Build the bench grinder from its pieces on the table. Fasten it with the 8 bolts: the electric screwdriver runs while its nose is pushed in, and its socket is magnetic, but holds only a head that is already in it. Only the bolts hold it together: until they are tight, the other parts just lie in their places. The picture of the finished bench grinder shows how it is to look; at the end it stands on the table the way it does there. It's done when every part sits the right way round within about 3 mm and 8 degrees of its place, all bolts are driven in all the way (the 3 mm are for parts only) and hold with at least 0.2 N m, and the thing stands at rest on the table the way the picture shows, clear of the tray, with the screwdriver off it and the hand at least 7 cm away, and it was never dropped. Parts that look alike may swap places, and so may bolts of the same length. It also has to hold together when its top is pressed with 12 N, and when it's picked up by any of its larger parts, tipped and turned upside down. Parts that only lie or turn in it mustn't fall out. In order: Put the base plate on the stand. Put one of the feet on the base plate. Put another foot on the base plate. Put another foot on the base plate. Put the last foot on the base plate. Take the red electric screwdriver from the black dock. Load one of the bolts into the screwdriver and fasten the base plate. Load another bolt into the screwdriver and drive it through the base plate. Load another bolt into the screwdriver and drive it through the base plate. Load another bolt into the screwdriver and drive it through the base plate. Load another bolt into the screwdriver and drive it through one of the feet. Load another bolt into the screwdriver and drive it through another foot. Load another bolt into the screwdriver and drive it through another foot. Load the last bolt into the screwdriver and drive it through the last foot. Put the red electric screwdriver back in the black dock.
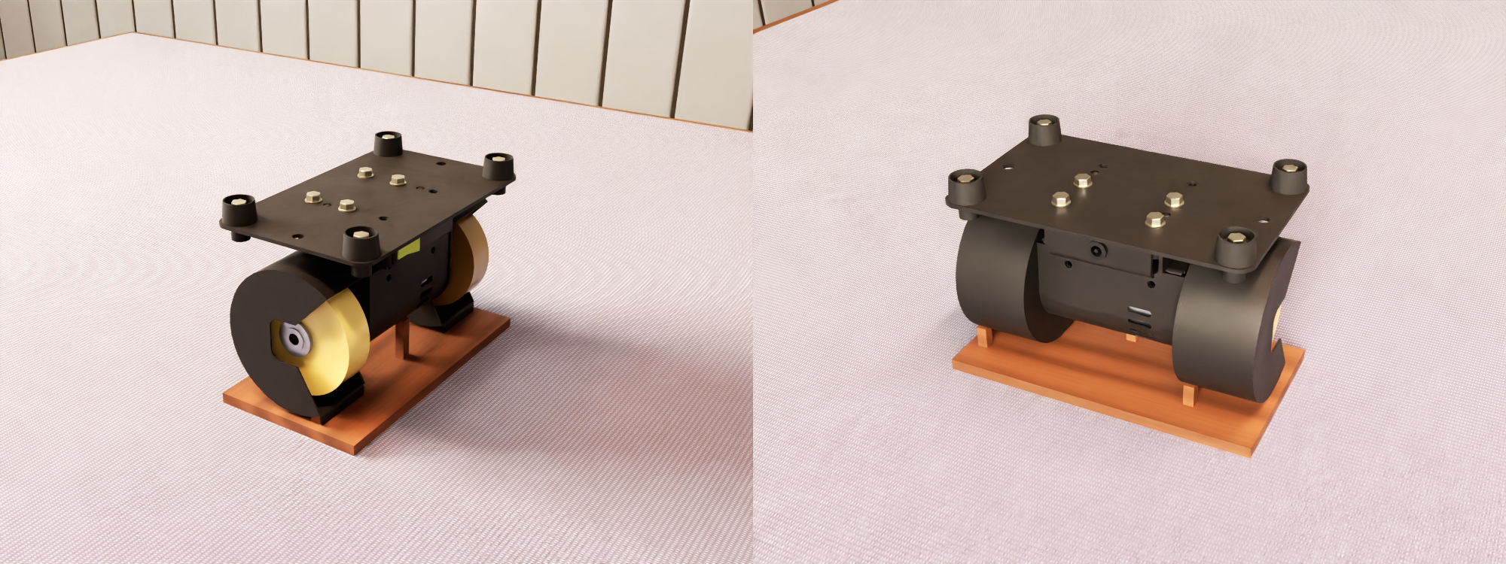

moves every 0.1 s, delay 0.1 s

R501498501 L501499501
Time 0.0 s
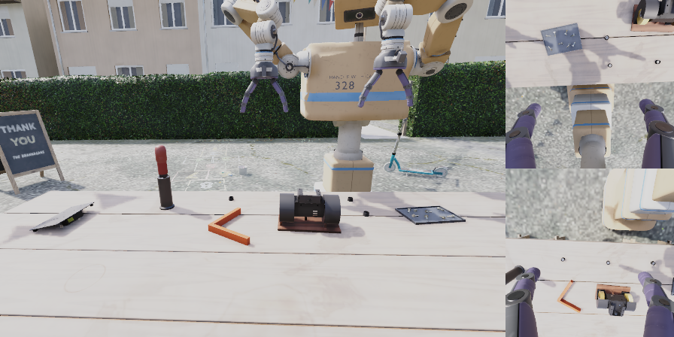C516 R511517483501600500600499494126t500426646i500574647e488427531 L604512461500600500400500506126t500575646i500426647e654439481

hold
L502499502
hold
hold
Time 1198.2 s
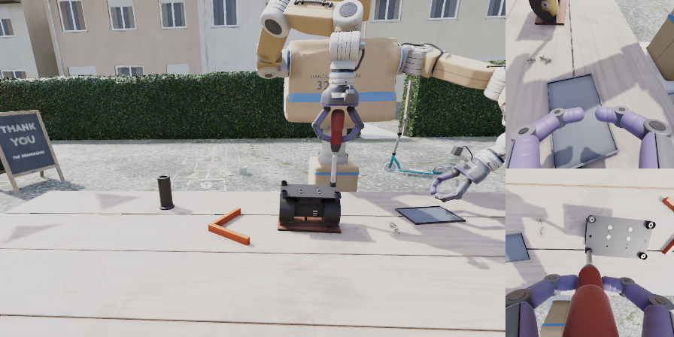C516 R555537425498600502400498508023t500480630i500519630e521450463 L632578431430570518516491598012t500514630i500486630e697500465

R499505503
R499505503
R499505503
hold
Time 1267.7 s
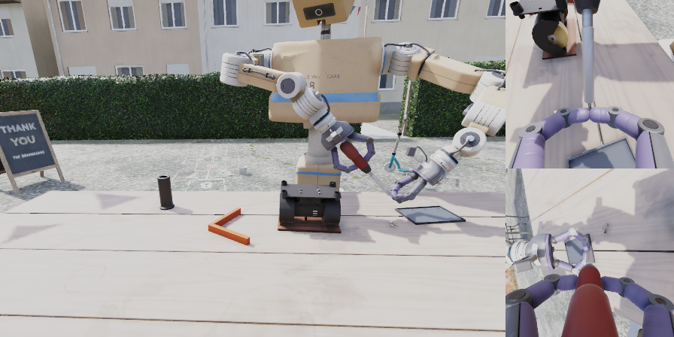C516 R578555432566573483429568519023t500479630i500519630e488486474 L599578426430571512520504598000t500507628i500493629e680504456

Lt500502500i500498500
Lt500504500i500496500
Lt500505500i500494500
Lt500505501
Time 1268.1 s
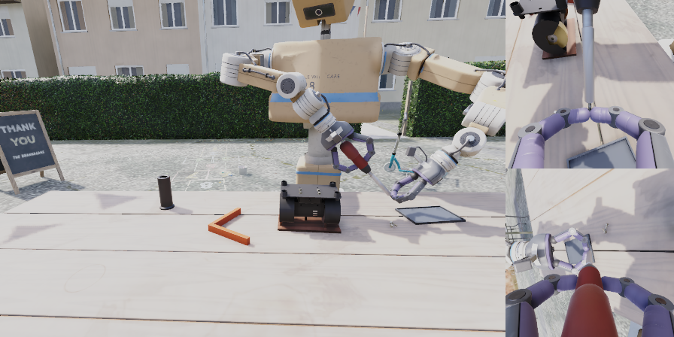C516 R578555432566574483429568519023t500479630i500519630e488486474 L599578426430571512520504598002t500510629i500491629e680504456

Li500496501
Lt500502501
hold
Li500499501
Lt500501500
hold
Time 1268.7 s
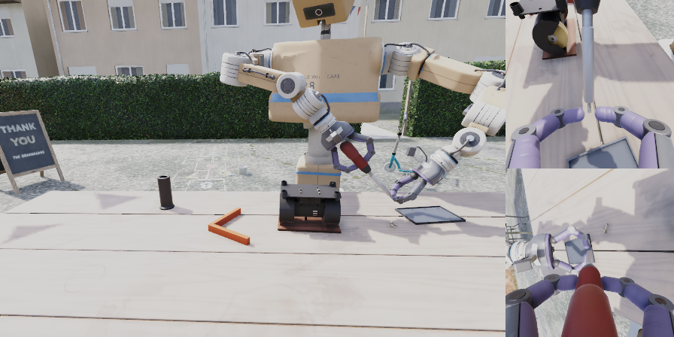C516 R578555432566574483429568519023t500479630i500519630e488486474 L599578426430571512520504598012t500515630i500486631e680504456

hold
hold
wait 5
R498497502
R497496502
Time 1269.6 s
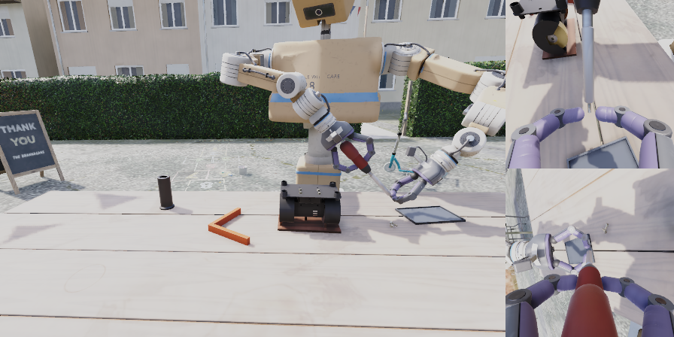C516 R578555432566574483429568519023t500479630i500519630e487486474 L599578426430571512520504598012t500515630i500486631e680504456

R494493503
R491490504
R489487504
R490486504
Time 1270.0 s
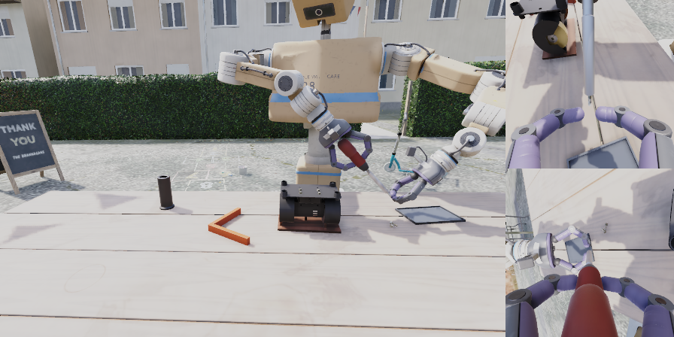C516 R575553433565574482429568519023t500479630i500519630e484484475 L599578426430571512520504598012t500515630i500486631e680504456

R492489503
R493492503
hold
R498497502 L499499501
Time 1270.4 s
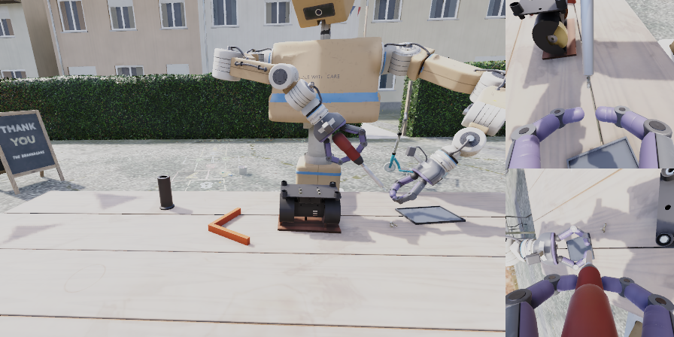C516 R572549434565573482429568519023t500479630i500519630e481482476 L599578426430571512520504598012t500515630i500486631e680504456

hold
hold
hold
hold
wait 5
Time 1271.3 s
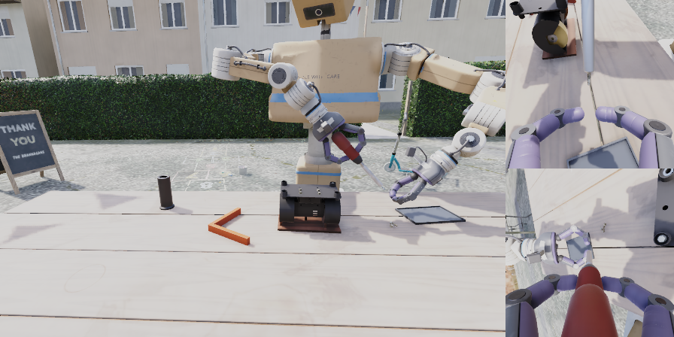C516 R572549434566574483429568519023t500479630i500519630e481482476 L599578425430571512520504598012t500515630i500486631e680504456

hold
B500500502
B500504512
B500509528
B499513544
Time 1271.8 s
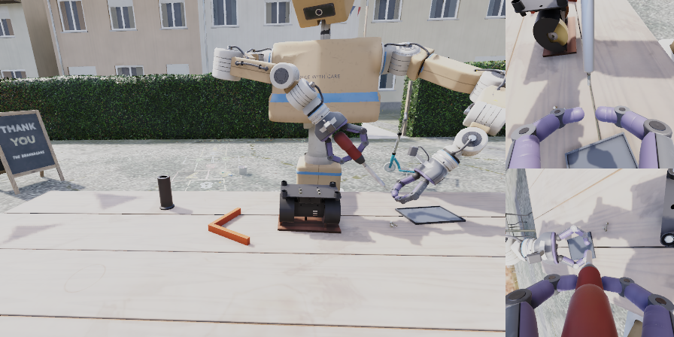C516 R578549434566573485428568516023t500479630i500519630e485482471 L605578426430571509516504599012t500515630i500486631e685504461

B499517556
B499520564
B499520566
B499519561
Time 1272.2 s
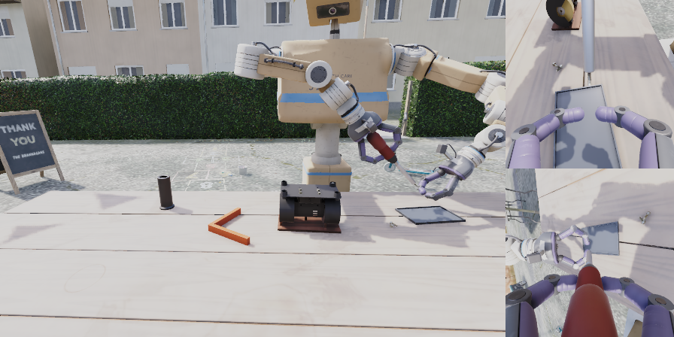C516 R605549435568574498426568503023t500479630i500519630e506482455 L632578433429571496498504600012t500515630i500486631e705504481

B499516551
B500512538
B500506521
hold
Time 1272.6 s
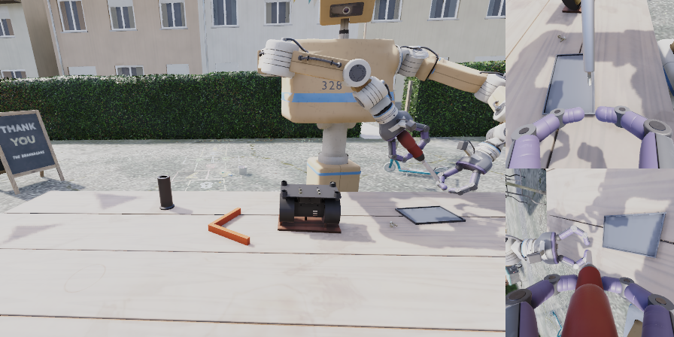C516 R621549439567574505427568494023t500479630i500519630e520482447 L649578439430570488486504599012t500515630i500486631e715504496

hold
hold
hold
hold
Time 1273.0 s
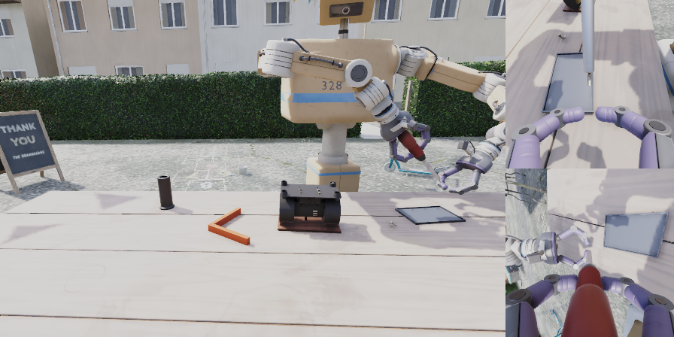C516 R621549439568573506427568494023t500479630i500519630e520482447 L648578439430571488486504599012t500515630i500486631e715504496

hold
hold
hold
hold
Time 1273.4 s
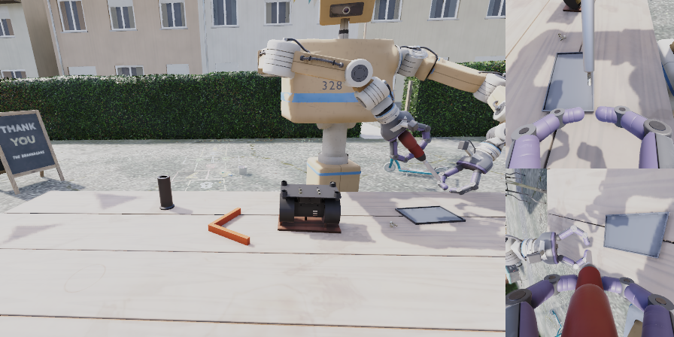C516 R620549439568574505427568494023t500479630i500519630e520482447 L648578439430571488486504599012t500515630i500486631e715504496

hold
hold
hold
hold
hold
Rt500514492
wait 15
Ri500478487
hold
hold
hold
hold
hold
hold
hold
hold
hold
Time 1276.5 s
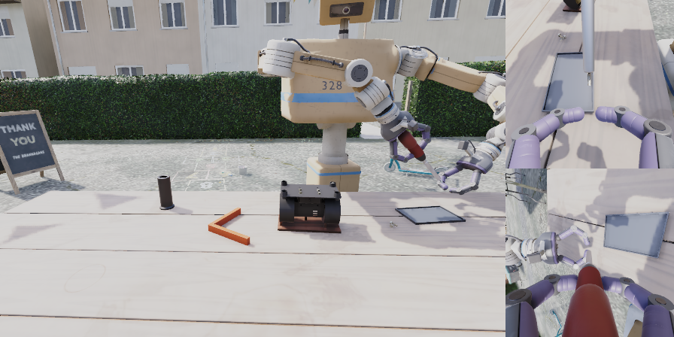C516 R620549439568574505427568494023t500480630i500519630e520482447 L648578439430571488486504599012t500515630i500486631e715504496

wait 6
R498498501
R495495499500500501500
R490491497500501503500
R481486493500501506500
R473483489500501508500
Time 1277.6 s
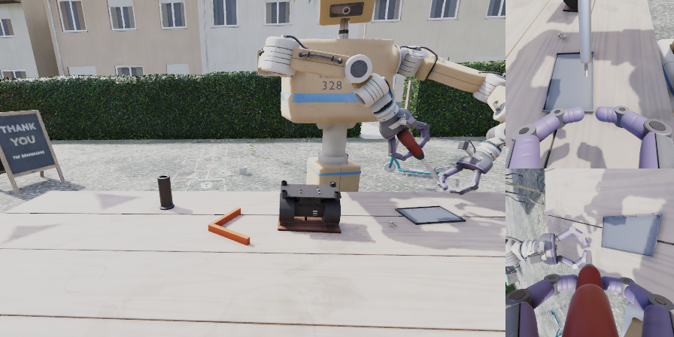C516 R616546437564577505424564495023t500480630i500519630e518478447 L648578439430571488486504599012t500515630i500486631e715504496

R468479486500502510500
R465475485500503512500
R463473483500503513500
R460473482500502514500
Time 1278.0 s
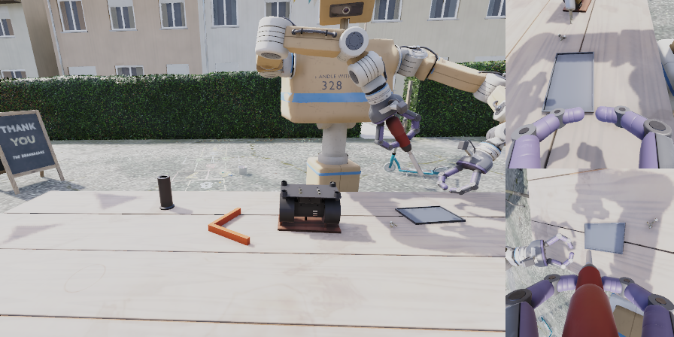C516 R601537430551586503414551498023t500480630i500519630e514465448 L648578439430571488486504599012t500515630i500486631e715504496

R460475482500502514500
R460477481500503513500
R460478481501503513500
R458478481500502514500
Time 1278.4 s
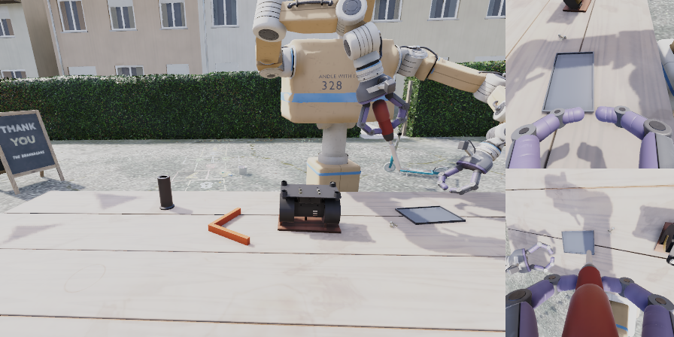C516 R583528422533594502406533502023t500480630i500519630e514453451 L648578439430571488486504599012t500515630i500486631e715504496

R458479481500502514500
R457481481500503514500
R457487480500503513500
R460495482500503513500
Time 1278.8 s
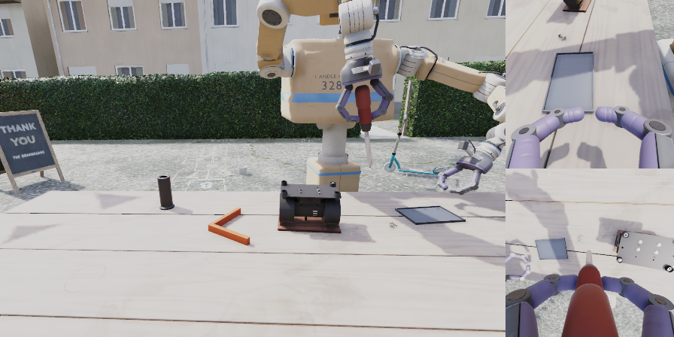C516 R565521413515599502401514506023t500480630i500519630e519445454 L648578439430571488486504599012t500515630i500486631e715504496

R465505484500502512500
R473514488499502511500
R483518494499501508500
R490518498
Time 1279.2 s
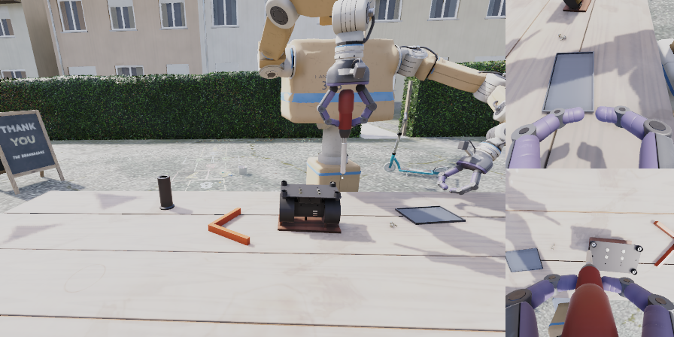C516 R553526407500600502400499508023t500479630i500519630e525447454 L648578439430571488486504599012t500515630i500486631e715504496

R495514501500500502500
R498508502
R499503502
hold
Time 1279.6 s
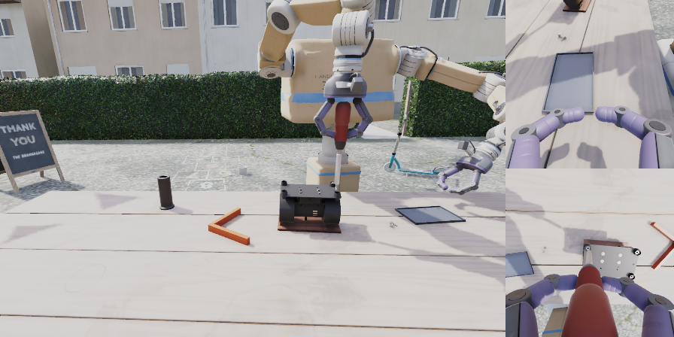C516 R552531407498600502400498508023t500479630i500519630e526450453 L648578439430571488486504599012t500515630i500486631e715504496

hold
hold
hold
hold
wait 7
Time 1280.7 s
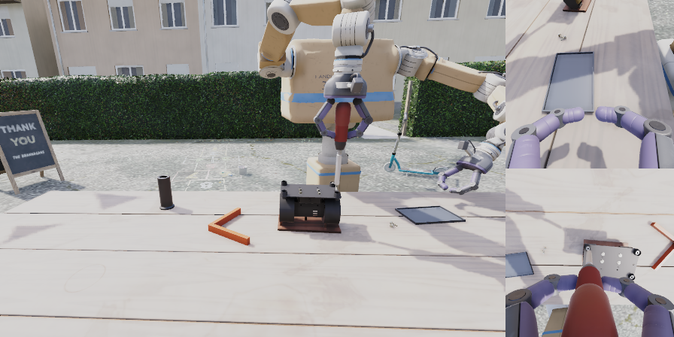C516 R552531407498600502400498508023t500479630i500519630e526450453 L648578439430571488486504599012t500515630i500486631e715504496

hold
hold
hold
hold
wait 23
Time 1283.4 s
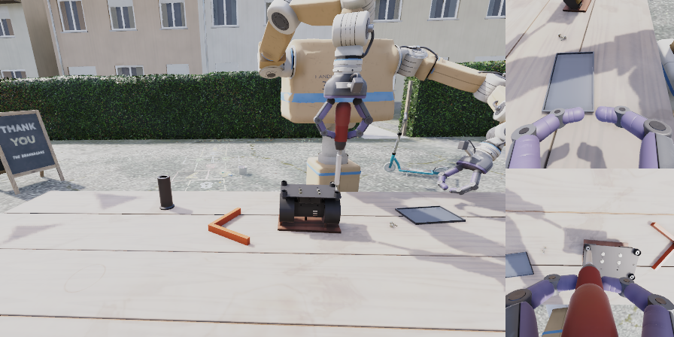C516 R552531407498600502400498508023t500479630i500519630e526450453 L648578439430571488486504599012t500515630i500486631e715504496

hold
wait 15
R499500502
R500501501
R501502501
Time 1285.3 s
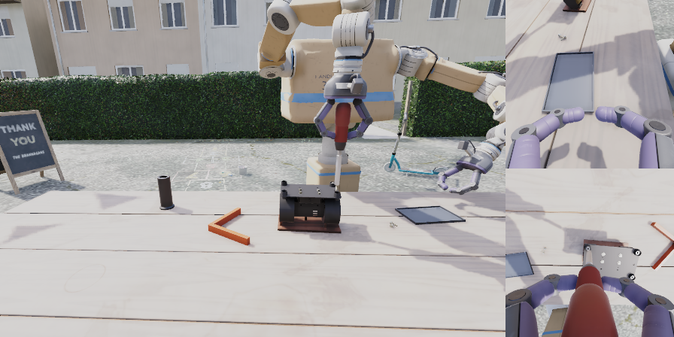C516 R552532407498600502400498508023t500479630i500519630e526450453 L648578439430571488486504599012t500515630i500486631e715504496

R499502502
R498501503
R498501502
R498502501
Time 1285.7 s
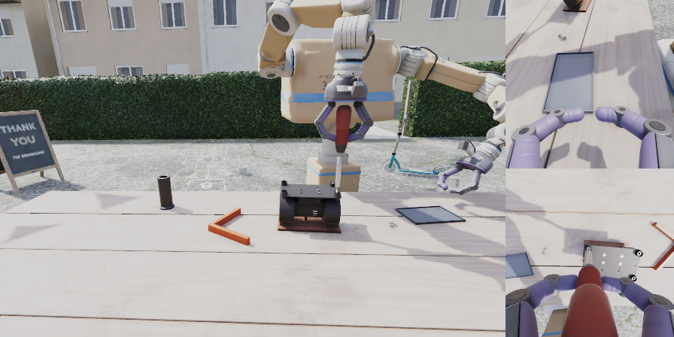C516 R553533407498600502400498508023t500479630i500519630e526451452 L648578439430571488486504599012t500515630i500486631e715504496

R498502501
R498501502
R498502502
R498502502
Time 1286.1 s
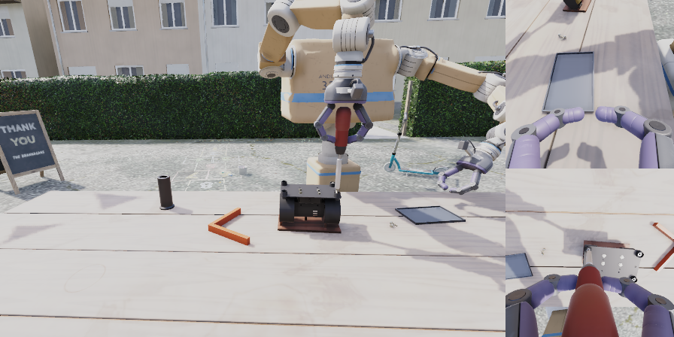C516 R552534407498600502400498508023t500480630i500519630e526452452 L648578439430571488486504599012t500515630i500486631e715504496

hold
hold
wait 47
R498500502
R499497502
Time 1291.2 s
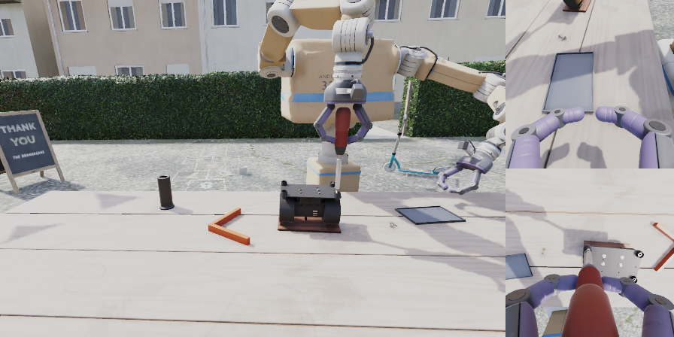C516 R552534406498600502400498508023t500480630i500519630e525452452 L648578439430571488486504599012t500515630i500486631e715504496

R499496502
hold
R499498502
hold
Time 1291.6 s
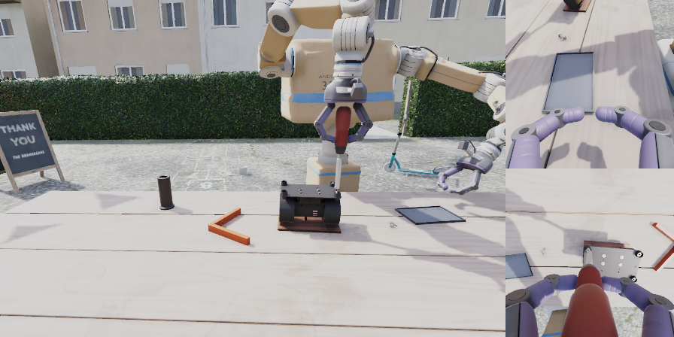C516 R552533406498600502400498508023t500479630i500519630e526451452 L648578439430571488486504599012t500515630i500486631e715504496

R499499501
R498500501
R498501502
hold
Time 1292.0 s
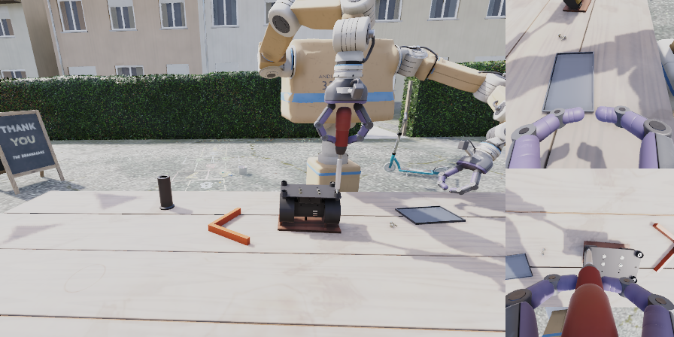C516 R552534406498600502400498508023t500479630i500519630e526452452 L648578439430571488486504599012t500515630i500486631e715504496

R499501502
hold
hold
hold
hold
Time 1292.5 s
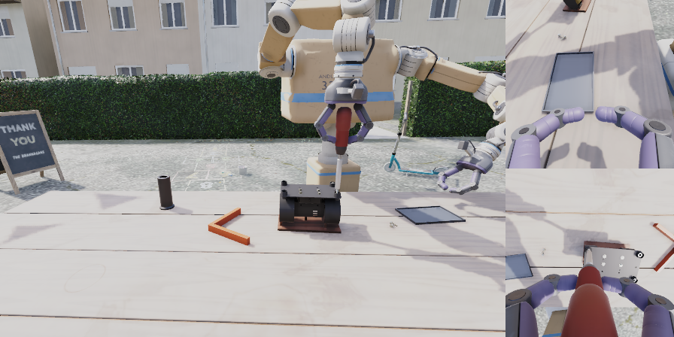C516 R552534406498600502400498508023t500479630i500519630e526452452 L648578439430571488486504599012t500515630i500486631e715504496

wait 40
R498499502
R498497502
R499497503
R499497503
hold
R499499502
R499501502
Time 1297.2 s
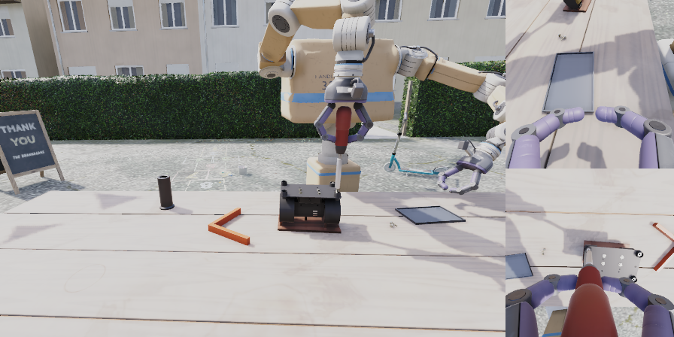C516 R552533406498600502400498508023t500479630i500519630e526452452 L648578439430571488486504599012t500515630i500486631e715504496

R499501502
R499501502
hold
R498502502
hold
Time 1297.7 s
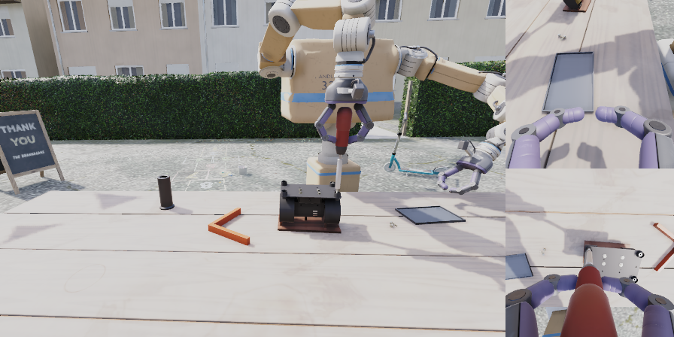C516 R553534406498600502400498508023t500479630i500519629e526452452 L648578439430571488486504599012t500515630i500486631e715504496

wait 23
Ri500478488
hold
hold
hold
hold
hold
hold
hold
hold
hold
hold
hold
hold
hold
hold
hold
hold
hold
hold
R499498502
R499496502
hold
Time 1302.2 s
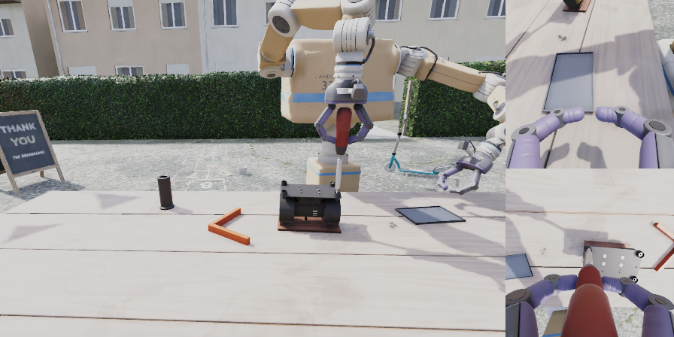C516 R553534406498600502400498508023t500479630i500519630e526452452 L648578439430571488486504599012t500515630i500486631e715504496

R498497502
R498498502
R499499502
R499500502
